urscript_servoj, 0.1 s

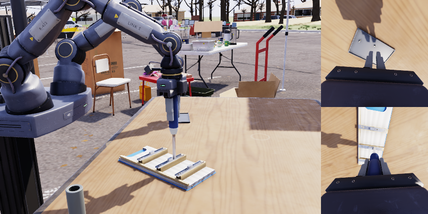R joints -14 54 -18 68 -7 60 25, 602 -180 939, 1 -1 -100, 32 95 0, 30. L joints 4 54 -22 83 -2 39 20, 523 341 816, 0 0 -100, -58 81 0, 9. Torso joints 552. Base. Camera 775 -1106 1231, -22 94 -27, 98 22 -4
servoj([-0.2458, 0.9353, -0.3161, 1.1850, -0.1189, 1.0437, 0.4327]) # right
rq_move(184) # right
servoj([0.0785, 0.9405, -0.3852, 1.4532, -0.0358, 0.6804, 0.3482]) # left
rq_move(233) # left
set_torso([0.552])
set_base([0.000, 0.000, 0.0000])

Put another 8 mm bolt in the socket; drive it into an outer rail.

servoj([-0.2474, 0.9310, -0.3164, 1.1879, -0.1190, 1.0442, 0.4337]) # right
rq_move(255) # right
set_base([0.000, 0.000, -0.0002])
